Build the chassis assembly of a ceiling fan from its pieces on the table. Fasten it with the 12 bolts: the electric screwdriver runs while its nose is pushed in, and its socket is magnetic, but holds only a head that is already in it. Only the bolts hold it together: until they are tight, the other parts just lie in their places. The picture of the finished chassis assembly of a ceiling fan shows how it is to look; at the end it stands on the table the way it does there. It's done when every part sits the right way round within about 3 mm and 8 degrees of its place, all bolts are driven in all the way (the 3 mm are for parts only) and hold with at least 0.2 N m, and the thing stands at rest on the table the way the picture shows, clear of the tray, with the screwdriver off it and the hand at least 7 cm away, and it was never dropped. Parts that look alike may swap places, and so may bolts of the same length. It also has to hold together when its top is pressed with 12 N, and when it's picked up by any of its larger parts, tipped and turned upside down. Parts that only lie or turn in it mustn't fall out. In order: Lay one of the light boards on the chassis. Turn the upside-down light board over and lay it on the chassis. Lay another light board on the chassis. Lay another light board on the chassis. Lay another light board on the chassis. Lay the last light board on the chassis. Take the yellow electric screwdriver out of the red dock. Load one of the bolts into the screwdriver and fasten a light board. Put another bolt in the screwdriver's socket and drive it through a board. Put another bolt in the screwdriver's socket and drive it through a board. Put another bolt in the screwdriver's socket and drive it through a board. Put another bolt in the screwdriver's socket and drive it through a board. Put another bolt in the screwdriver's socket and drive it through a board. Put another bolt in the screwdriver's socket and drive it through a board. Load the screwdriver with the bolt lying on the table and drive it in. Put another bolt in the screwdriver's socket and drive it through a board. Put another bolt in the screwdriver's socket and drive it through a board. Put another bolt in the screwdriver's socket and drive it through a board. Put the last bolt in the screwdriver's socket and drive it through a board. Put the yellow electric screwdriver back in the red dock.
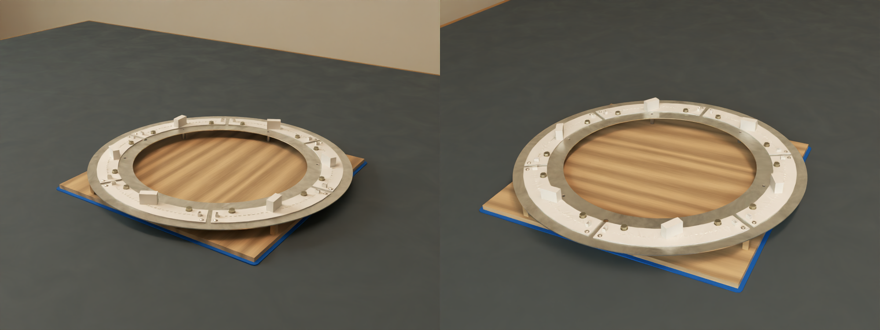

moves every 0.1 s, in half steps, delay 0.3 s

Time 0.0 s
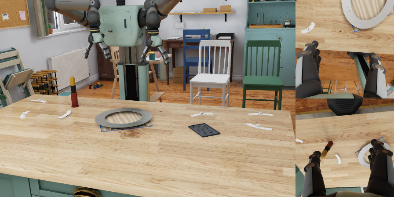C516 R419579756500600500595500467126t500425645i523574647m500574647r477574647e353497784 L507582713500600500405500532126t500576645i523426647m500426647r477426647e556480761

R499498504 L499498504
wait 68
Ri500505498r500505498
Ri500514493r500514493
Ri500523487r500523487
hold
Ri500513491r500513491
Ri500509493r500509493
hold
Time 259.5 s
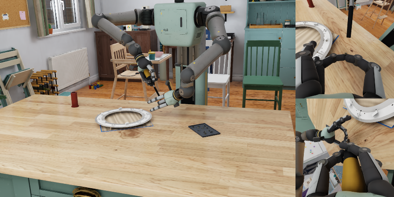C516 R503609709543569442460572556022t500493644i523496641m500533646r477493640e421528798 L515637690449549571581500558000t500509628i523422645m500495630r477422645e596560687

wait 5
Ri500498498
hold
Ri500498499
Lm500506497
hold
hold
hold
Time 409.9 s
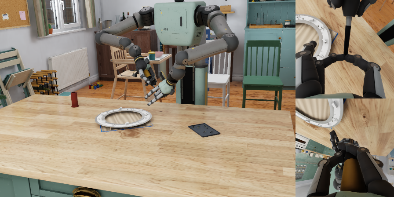C516 R499611707536567435568529567021t500497643i523492641m500536647r477492641e422556810 L512631695460573556582500558000t500509629i523422645m500495631r477415642e605557686

Lt500502500m500499500r500501500
Lt500502500m500498500r500502501
Rr500501500 Lt500505500i500497499m500494500r500499500
Lt500506500i500488494m500490499r500492495
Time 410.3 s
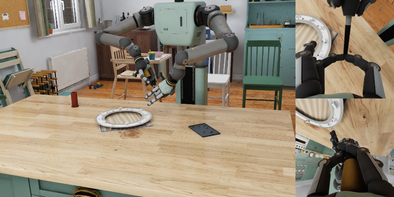C516 R499611707535567435568529567021t500497643i523492641m500536647r477491641e422556810 L512631695460573556582500558000t500510629i523422645m500494631r477415642e605557686

Li500486492m500493500r500488492
Lt500502500i500486492
Lt500501500i500487491r500492494
Li500489492r500494495
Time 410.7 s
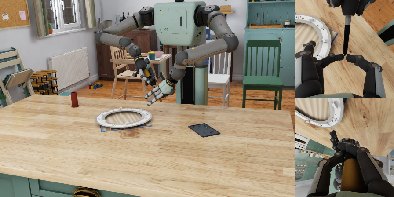C516 R499611707535567435568529567021t500497643i523492641m500536647r477491641e422556810 L512631695460573556582500558009t500514629i523416642m500488630r477412640e605557686

R501496504 Li500494495
R499492506 Lr500496496
R496488509 Li500497497
R490482514 Lr500496496
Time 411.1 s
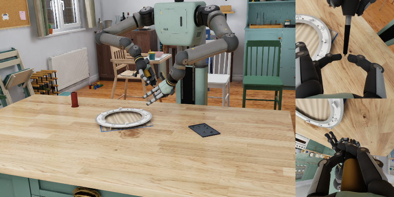C516 R499611707535567435568529567021t500497643i523492641m500536647r477491640e422556810 L512631695460573556582500558012t500516629i523401633m500486631r477402633e605557686

R490480516 Lr500496496
R492484515 Li500497497r500496496
R496490509 Li500497497
hold
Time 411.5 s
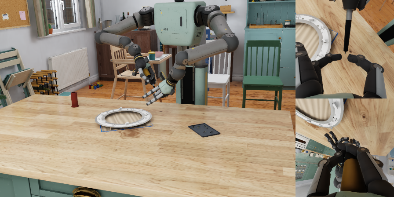C516 R497608709535567435569529567021t500497643i523492641m500536647r477491640e420554813 L512631695460573556582500558013t500516629i523400632m500486631r477402633e605557686

hold
R501498502 Li500497498
Lr500496496
Li500496497
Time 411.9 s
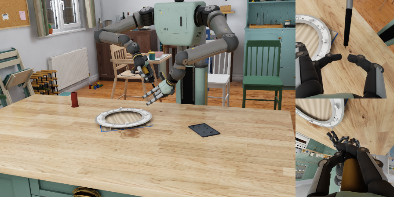C516 R497607710535567435568529567021t500497643i523492641m500536647r477491640e420554814 L512631695460573556582500558013t500516629i523401632m500486631r477403634e605557686

Li500498498
hold
Lr500496497
Li500498498
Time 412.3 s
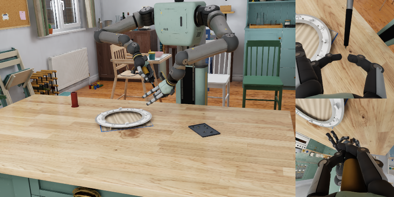C516 R497607711535567435568529567021t500497643i523492641m500536647r477491640e420554814 L512631695460573556582500558013t500516629i523398630m500486631r477403634e605557686

Rr500501501 Li500497497
Lr500496496
hold
Lr500496497
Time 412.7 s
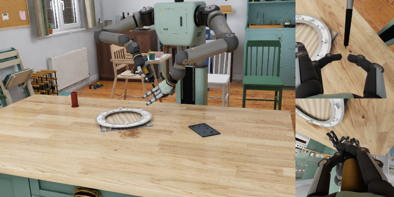C516 R497607711535567435568529567021t500497643i523492641m500536647r477492641e420554814 L512631695460573556582500558013t500516629i523400631m500486631r477400632e605557686

Rr500499500 Lr500498498
Lr500496496
Lr500498498
hold
hold
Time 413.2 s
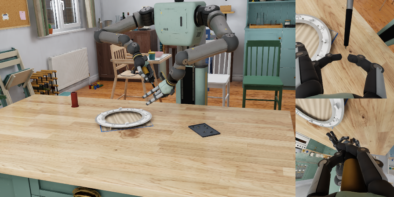C516 R497607711535567435568529567021t500497643i523492641m500536647r477492641e420554814 L512631695460573556582500558013t500516629i523400631m500486631r477398630e605557686

hold
hold
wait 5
L502500500
R501496504 L506508493
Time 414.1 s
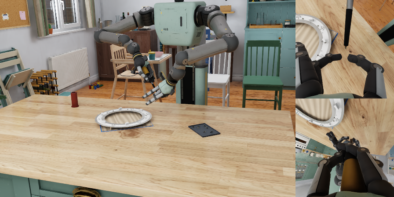C516 R497607711535567435568529567021t500497643i523492641m500536647r477491641e420554814 L512631695460573556582500558013t500516629i523400631m500486631r477397629e605557686

R499494504r500499499 L512516485495506503500
R498494501501498502500 L521522472487516509500
R498496500503498505500 L530522462475530516500
R497498495504496509500 L536518454463548526500e499470489
R496500493503494511500 L541512451455564530500
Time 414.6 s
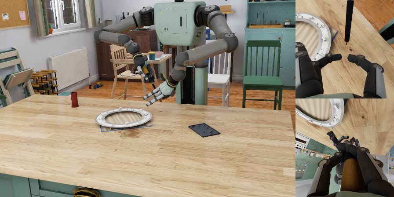C516 R496607711535567435568529567021t500497643i523492641m500536647r477491641e420553813 L515635691461574555585505553013t500516629i523400631m500486631r477397629e605556686

R496500491503494513500r500501500 L539504450449576532500
R495502488504494516500 L539502452447584532500
R493502486508490518500 L539502452447586530500
R492504482509488521500 L539502450448590528500
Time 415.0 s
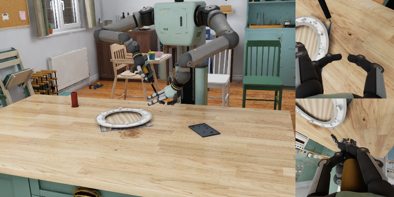C516 R495607709533571438564532570021t500497643i523492641m500536647r477491641e420551809 L522638682466581547594531514013t500516629i523400631m500486631r477397629e606549684

R495506478509488523500 L539502452451592523500
R496508476508488525500 L539500450454594519500e494460492
R494510474510486525500 L539500450455596515500
R495512472512484526500 L539500452458598512500
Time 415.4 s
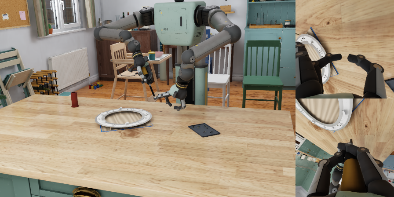C516 R494609705527578444553537576021t500497643i523492641m500536647r477492640e423547798 L531639671474590534570542442013t500516629i523400631m500486631r477397629e608542683

R495510472512484526500 L539502452461600507500
R494508474513484524500 L537500452462598503500
R496510476511484521500 L538500454465598499500
R495510478512486519500 L540500454468600496500e486470497
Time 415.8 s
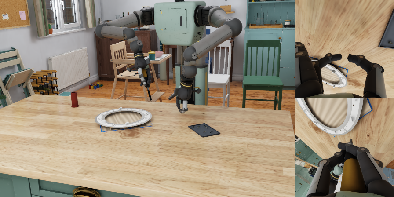C516 R493612699517586452537539584021t500497643i523492641m500536647r477492640e430541785 L539640659483597519506521402013t500516629i523400631m500486631r477397629e607534681

R495508480510488517500 L539502452471602493500
R497506481508488517500 L537504452472600489500
R495506486509490515500 L533512459478586488500e488502499
R497502487508492510500 L530516464483570487500e494518500
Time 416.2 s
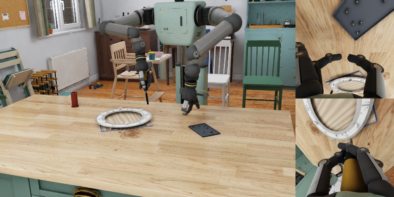C516 R491615693508592462521536591021t500497643i523492641m500536647r477492640e438536774 L548641648492600504437498423013t500516629i523400631m500486631r477397629e606528681

R498502491506494508500 L525524475488546491500
R499500496504494507500 L514526485493528494500
R499498498 L506520493497512497500
R498498500501498502500 L502512499
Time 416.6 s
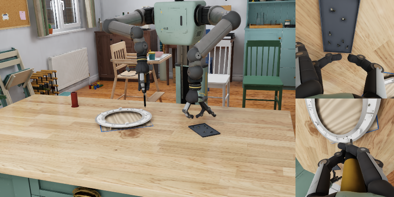C516 R491617689501595468510531594021t500497643i523492641m500536647r477492640e444534768 L556645637500600491403497475013t500516629i523400631m500486631r477397629e605529681

hold
L501500502
hold
Rr500500501
